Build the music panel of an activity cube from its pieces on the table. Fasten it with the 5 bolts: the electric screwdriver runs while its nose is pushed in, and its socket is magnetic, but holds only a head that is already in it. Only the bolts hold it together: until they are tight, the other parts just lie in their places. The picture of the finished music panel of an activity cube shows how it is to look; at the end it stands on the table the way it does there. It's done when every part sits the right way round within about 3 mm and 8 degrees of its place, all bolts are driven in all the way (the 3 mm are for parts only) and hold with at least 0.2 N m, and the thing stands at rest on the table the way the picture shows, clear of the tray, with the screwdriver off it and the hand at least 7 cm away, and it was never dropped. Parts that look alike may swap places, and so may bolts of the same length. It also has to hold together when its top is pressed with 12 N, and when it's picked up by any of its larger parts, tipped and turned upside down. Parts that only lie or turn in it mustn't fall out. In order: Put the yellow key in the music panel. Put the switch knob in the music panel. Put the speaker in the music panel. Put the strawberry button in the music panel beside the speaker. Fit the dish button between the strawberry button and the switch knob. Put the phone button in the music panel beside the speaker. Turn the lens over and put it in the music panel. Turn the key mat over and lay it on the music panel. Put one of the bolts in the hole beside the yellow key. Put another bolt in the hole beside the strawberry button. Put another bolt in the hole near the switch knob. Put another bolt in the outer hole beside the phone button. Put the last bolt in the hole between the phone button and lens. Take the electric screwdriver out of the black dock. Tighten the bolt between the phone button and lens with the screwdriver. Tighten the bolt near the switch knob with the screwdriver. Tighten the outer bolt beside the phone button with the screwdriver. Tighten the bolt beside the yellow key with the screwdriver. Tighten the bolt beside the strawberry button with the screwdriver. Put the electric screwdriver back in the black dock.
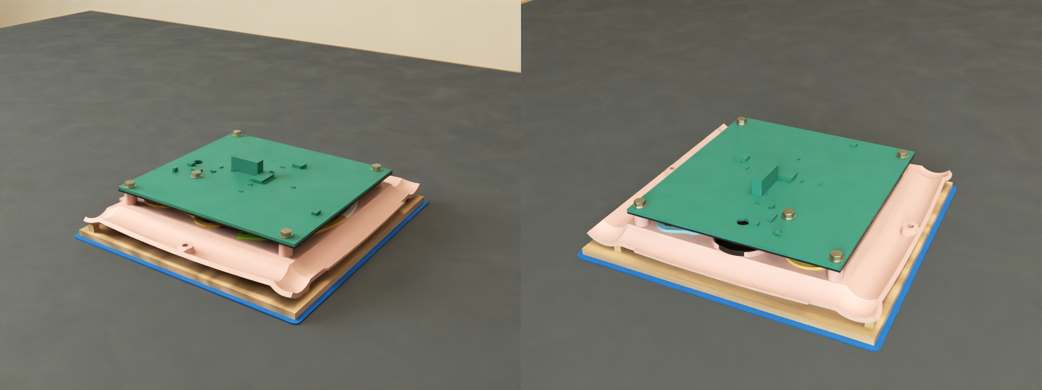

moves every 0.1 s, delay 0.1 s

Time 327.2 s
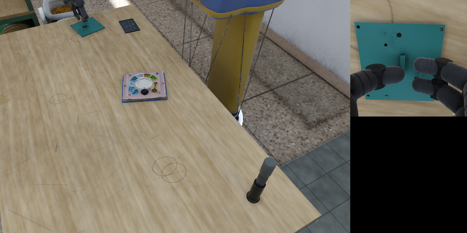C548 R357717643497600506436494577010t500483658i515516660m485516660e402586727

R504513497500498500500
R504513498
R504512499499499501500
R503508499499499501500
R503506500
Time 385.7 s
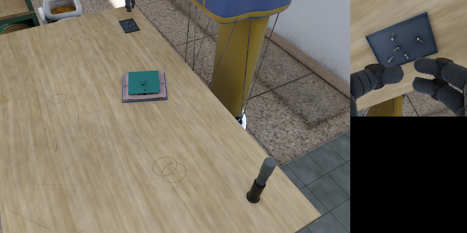C548 R431705654501600500500500600012t500482658i515516660m485517660e443585755

R498503502500533500500
R498502501500534501500
R499502502500534500500
R499502501500533500500e504500503
R499503501500533500500
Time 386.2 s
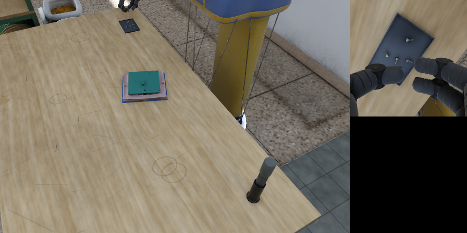C548 R429707655501600500565500576011t500483658i515516660m485517660e444586755

R499503501500533500500
R499503502500533500500
R499502502500533500500
R500503501501533500500
R500503500501533501500
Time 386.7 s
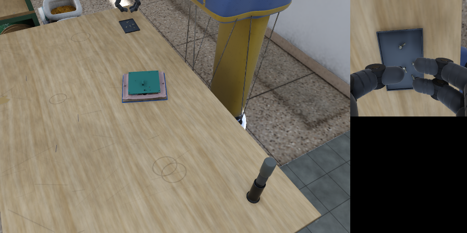C548 R428709656501600500596499528011t500483658i515516660m485517660e445586756

R500502500500533501500
R499502502500533500500
R499503503500534500500
R499503502500533500500m500499500
R499502501500533500500
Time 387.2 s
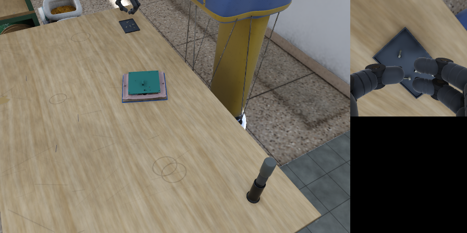C548 R427712657501600500593499464011t500483658i515516660m485517660e445586756

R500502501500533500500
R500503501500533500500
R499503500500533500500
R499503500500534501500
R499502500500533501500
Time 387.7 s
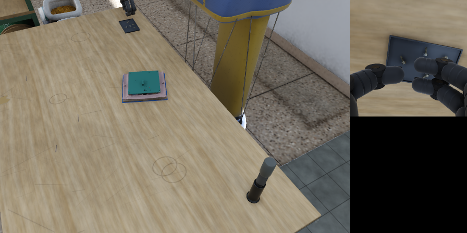C548 R426714658501600500553499415011t500483658i515516660m485516660e445587756

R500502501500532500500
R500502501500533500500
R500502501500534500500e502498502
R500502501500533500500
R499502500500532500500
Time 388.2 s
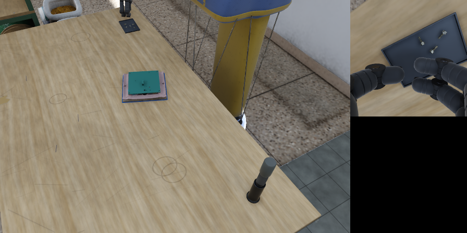C548 R425716659500600500483500401011t500483658i515516660m485516660e445587755

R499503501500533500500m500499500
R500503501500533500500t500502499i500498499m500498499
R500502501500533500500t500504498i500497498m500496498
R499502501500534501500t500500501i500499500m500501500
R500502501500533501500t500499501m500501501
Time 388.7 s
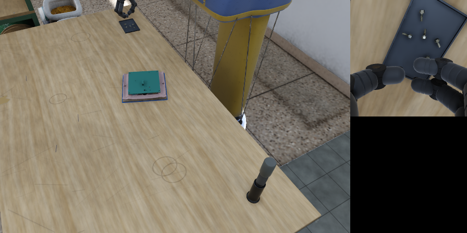C548 R424718660501600500428500431007t500484657i515515659m485514659e444587755

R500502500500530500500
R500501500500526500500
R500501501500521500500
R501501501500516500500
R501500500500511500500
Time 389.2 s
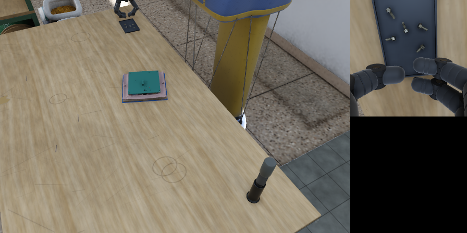C548 R424720660500600500403500475009t500483658i515515660m485515660e444587755

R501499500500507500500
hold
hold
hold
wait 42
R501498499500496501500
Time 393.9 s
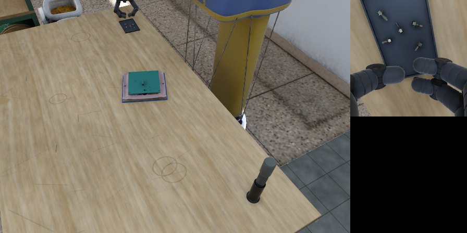C548 R424721660501600500400500490009t500483658i515515660m485515660e444587755

R501498499500491500500
R502497499500485500500
R502496499500480500500
R503494499500475499500
R504493498501471499500
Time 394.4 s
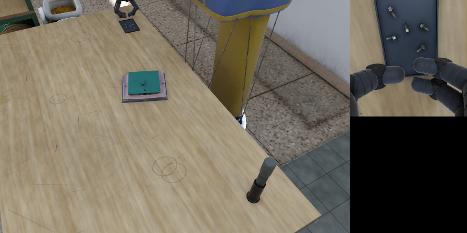C548 R424720660500600500404500473009t500483658i515515660m485515660e444587755

R504493497501469500500
R504492497500467500500
R504493497501466499500
R504494497501467499500
R504494497501467500500
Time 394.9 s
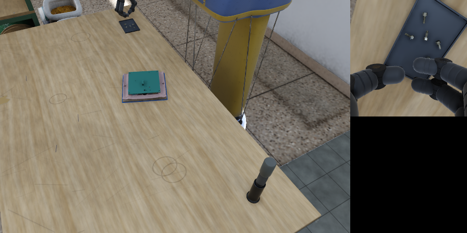C548 R425717659501600501441502419009t500483658i515515660m485515660e443587754

R504494498501467500500
R504494498501467500500
R505495498501467500500
R505496498501467500500
R504496497501467500500
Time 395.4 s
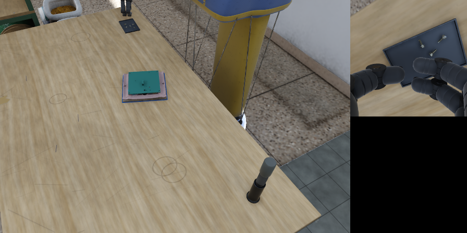C548 R427714658500600503501503400009t500483658i515515660m485515660e442587753

R504496497501467500500
R504497498501467501500
R504497498501467501500
R504497497501467500500
R503498497500467500500
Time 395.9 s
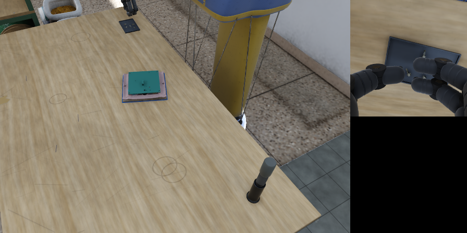C548 R428713658498600504556505417009t500483658i515515660m485515660e441587753

R503498498500467501500
R504499499500466501500
R504499499500467501500m500501500
R504499499500467501500
R504500498500467501500
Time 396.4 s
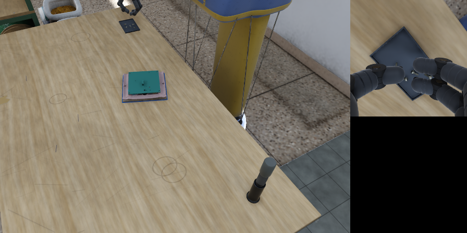C548 R430713657495600502597506475009t500483658i515515660m485515660e443588755

R503501498500466501500
R503501498500467501500
R504501498499467501500i500501501
R504501498499467501500
R504502498499467501500
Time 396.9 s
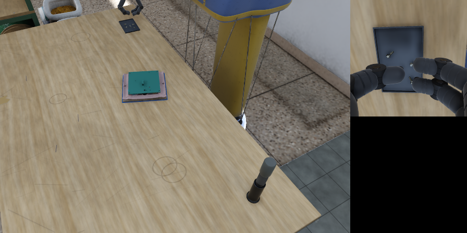C548 R431714656493600497592507538009t500483658i515515660m485516660e447588757

R504503498499467501500
R503503498499467501500
R503502498499466501500
R503502498499466501500
R503503498499467500500
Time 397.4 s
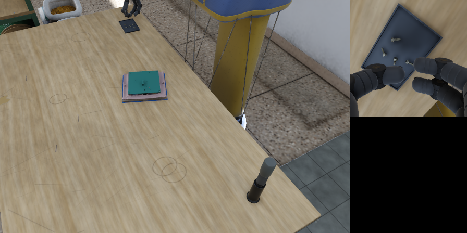C548 R432716654495600492550509586010t500483658i515516660m485516660e451587759

R504504497499467500500
R505505497499467500500
R504504498499469500500
R502503499499472500500t500499500
R502502499499477500500
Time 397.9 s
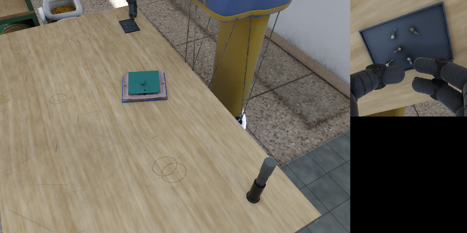C548 R434719653502599489489511599010t500483658i515516660m485516660e450588759

R502500498499482500500
R501499498500488500500
R501500499500492500500
R501500500500496500500
hold
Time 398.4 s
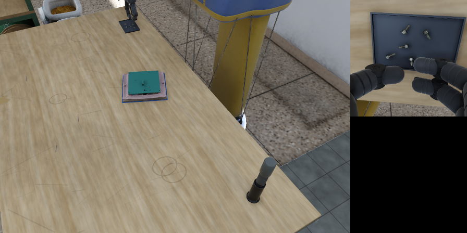C548 R434720653505599489459512590010t500483658i515516660m485516660e448588758

hold
hold
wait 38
R499505499
R497512498
R497514497
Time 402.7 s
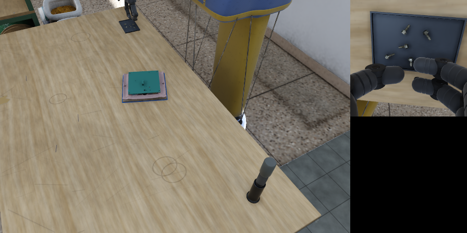C548 R434722653505599489458512590010t500483658i515516660m485516660e447588757

R497513497
R498510498
R500507498
hold
hold
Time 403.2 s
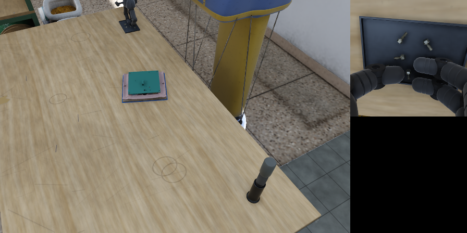C548 R432729652506599489458512590010t500483658i515516660m485516660e443590754

hold
hold
hold
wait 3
R502500499
R502501499
